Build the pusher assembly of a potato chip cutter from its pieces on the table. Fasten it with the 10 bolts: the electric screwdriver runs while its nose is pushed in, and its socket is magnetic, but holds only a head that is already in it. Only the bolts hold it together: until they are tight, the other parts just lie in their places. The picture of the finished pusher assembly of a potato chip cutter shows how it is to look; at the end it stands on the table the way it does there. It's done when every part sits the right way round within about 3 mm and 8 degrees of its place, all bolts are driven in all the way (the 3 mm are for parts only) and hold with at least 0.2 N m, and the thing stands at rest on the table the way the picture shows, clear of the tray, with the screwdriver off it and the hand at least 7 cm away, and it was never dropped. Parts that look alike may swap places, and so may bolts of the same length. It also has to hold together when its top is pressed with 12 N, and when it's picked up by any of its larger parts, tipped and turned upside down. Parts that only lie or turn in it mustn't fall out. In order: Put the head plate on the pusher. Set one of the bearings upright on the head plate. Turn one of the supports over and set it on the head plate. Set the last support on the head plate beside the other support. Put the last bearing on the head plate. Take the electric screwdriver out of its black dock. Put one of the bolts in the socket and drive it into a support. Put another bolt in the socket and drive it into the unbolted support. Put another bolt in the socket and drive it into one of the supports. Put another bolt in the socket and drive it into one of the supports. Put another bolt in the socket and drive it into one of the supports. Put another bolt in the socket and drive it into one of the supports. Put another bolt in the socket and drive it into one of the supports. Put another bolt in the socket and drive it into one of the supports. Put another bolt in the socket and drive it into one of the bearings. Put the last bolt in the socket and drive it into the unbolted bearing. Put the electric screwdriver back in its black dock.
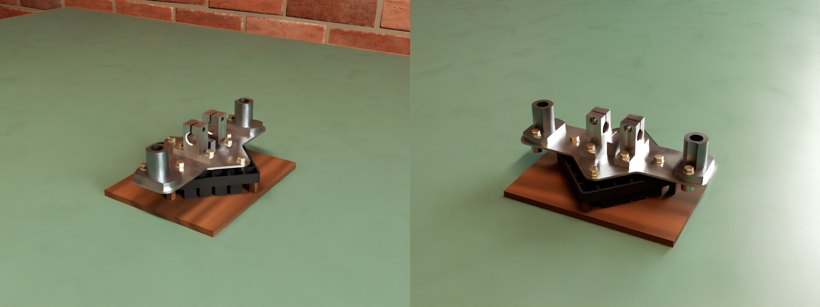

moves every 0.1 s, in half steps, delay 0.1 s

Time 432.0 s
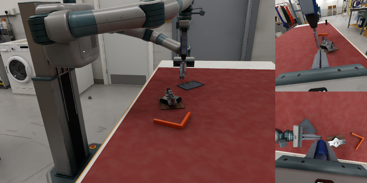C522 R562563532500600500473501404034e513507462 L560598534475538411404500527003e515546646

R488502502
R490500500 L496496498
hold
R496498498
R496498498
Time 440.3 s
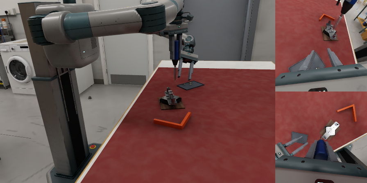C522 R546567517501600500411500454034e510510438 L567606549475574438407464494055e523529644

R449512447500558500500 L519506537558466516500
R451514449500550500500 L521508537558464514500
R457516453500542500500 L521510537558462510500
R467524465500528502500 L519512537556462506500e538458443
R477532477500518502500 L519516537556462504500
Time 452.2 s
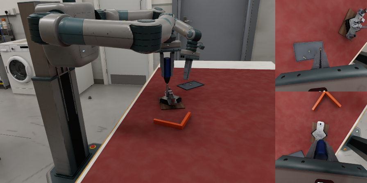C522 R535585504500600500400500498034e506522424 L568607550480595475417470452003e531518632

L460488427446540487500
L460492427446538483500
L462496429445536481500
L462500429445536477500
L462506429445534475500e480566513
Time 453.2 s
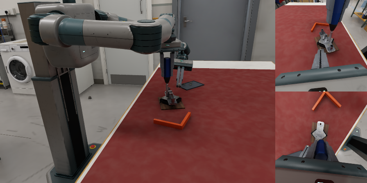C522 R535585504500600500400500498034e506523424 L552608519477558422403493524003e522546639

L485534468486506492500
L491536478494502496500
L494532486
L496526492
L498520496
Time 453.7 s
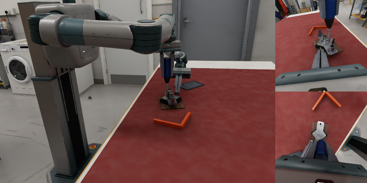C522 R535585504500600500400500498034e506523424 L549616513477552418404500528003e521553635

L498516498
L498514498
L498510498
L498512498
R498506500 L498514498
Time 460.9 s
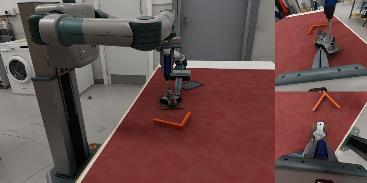C522 R534580503500600500400500498034e506519424 L549618513477552418404500528003e521554635

R494440502500498500500 L502446518
R498442506500494500500 L509440532496500500500
R506452512500484500500 L517440548492500502500
R519462521500472500500 L530440565484500504500
R531474533500460500500 L536446573480500507500
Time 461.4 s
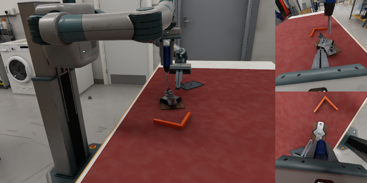C522 R535568505500600500400500492034e507512427 L552606520477550417404501527003e518548642

R539482539500450498500 L536458573480500507500
R545486543500444498500 L530468557482502504500
R547488543500440498500 L519480537
R547488545502440498500 L508488518494500502500
R545488545502440498500
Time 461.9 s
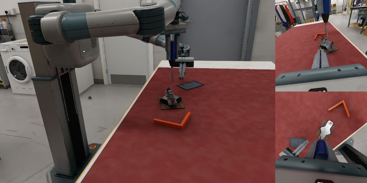C522 R546565516500600500414500448034e510510439 L559599533475538411404500528003e514549647

R543488545502440498500
R543488545500440498500
R545488545500442498500
R545488545500442498500
R543490541500444498500
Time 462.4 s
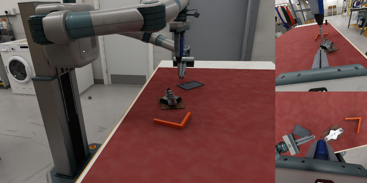C522 R556563525499600500443500418034e513508454 L559598534475538411404500527003e514549647

R537490535500450498500
R529492527500462498500
R516492518500476498500
R506494508500488498500
hold
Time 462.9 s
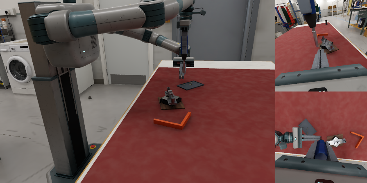C522 R563562532500600500471500404034e513506464 L559598534475538411404500527003e514549647

hold
hold
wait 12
R494496500
R490498500
R486500500
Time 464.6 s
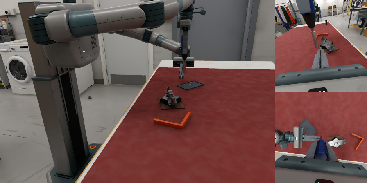C522 R563562532500600500472500404034e513506464 L559599534475538411404500527003e514549647

R484500500
R484500500
R486500500
R488500500
R490498500 L498496500
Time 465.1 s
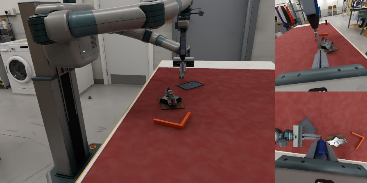C522 R561564533500600500472500404034e513507463 L559598534475538411404500527003e514549647

R492498500
R494498498
R496500498
hold
hold
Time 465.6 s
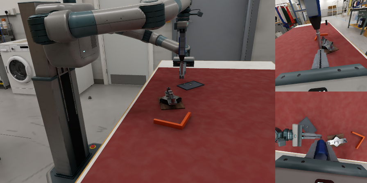C522 R560564533500600500472500404034e513508462 L560598534475538411404500527003e514549647

R496498498
R496500498
hold
R496494498
hold
hold
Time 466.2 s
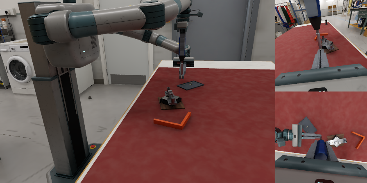C522 R560565533500600500472500404034e513508462 L560598534475538411404500527003e514549647

hold
hold
R498496498
hold
hold
hold
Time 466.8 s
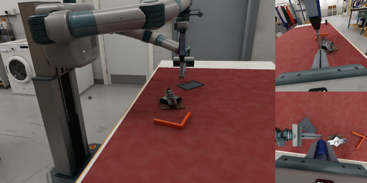C522 R560564533500600500472500404034e513508462 L560598534475538411404500527003e514549647

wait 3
R496498496
hold
R496498494
R496496496
R498496502
R498496506
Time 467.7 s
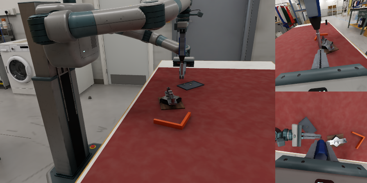C522 R560565533500600500472500404034e513508462 L560598534475538411404500527003e514549647

R500496508
hold
R498496500502500500500
R498496496
R496496492
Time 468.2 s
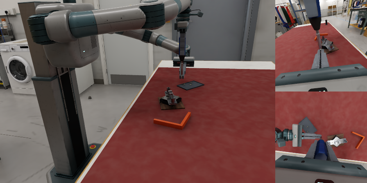C522 R560565534500600500472500404034e513508463 L560598534475538411404500527003e514549647

R496496492
R496496496
R496498498500488500500
R496498500498468500500
R496500500500448500500
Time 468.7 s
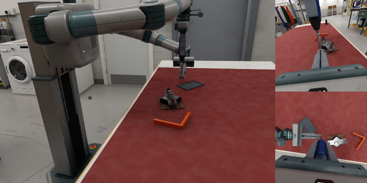C522 R560565533500600501480501402034e513508462 L559599534475538411404500527003e514549647

R496500500500432500500
R496500498500428500500
R496498498500432500500
R496498498500464500500
R496500498500512500500
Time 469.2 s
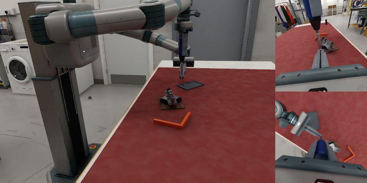C522 R560565533499600501527501404034e513508462 L559599534475538411404500527003e514549647

R496500498500558500500
R496498498500584500500
R496498498500598500500
R496498498500604500500
R496498498500608500500
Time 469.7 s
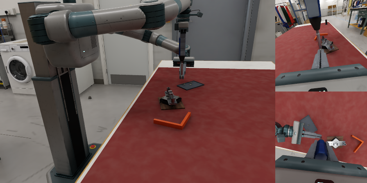C522 R560565533500600500467500405034e513507462 L560599534475538411404500527002e514549647

R496498498500610500500
R498500496500574500500
R498498498500510500500
R498496498502454500500
R496496498500428500500
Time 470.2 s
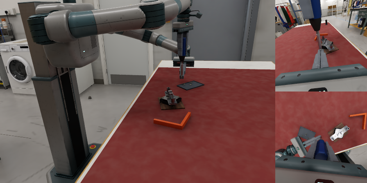C522 R560565533500600500436500423034e513507462 L560598534475538411404500527002e514549647

R496494500500436500500
R496494500500462500500
hold
R496496498
hold
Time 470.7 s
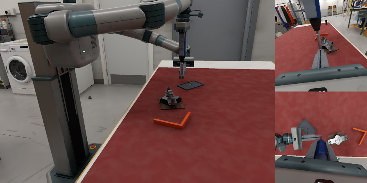C522 R560565533500600500461500408034e513507462 L560598534475538411404500527003e514549647

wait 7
R496494498
hold
R498492498
hold
hold
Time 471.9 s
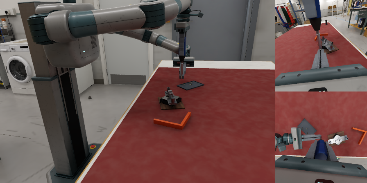C522 R560565533500600500461500408034e513507462 L560598534475538411404500527003e514549647

R496494498
hold
R496492498
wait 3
R496494498
R496492498
hold
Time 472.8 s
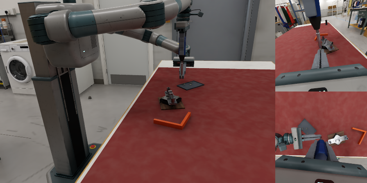C522 R560564533500600500461500408034e513507462 L560598534475538411404500527003e514549647

hold
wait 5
R498494500
R500492498500498500500
R504488498500494500500
R508486496500488500500
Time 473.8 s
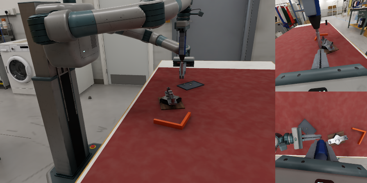C522 R560563533499600500462500408034e513506463 L560598534475538411404500527003e514549647

R512488496500484498500
R512492494500482498500
R510494496500486498500
R506494496500492500500
hold
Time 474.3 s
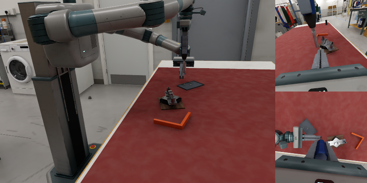C522 R563562532500600500472500404034e513505464 L560598534475538411404500527003e514549647

hold
R496496500
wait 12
R492496498
R488498500
R486500500
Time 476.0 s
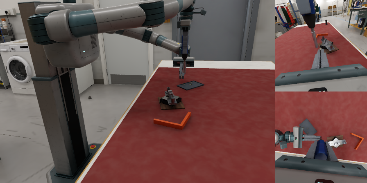C522 R563563532500600500472500404034e513505464 L560598534475538411404500527003e514549647

R486502500
R486502500
R486502500
R486500500
R490500500
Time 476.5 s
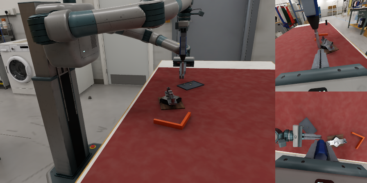C522 R561564533500600500472500404034e513506463 L560598534475538411404500527003e514549647

hold
R496500500
hold
R496500498
hold
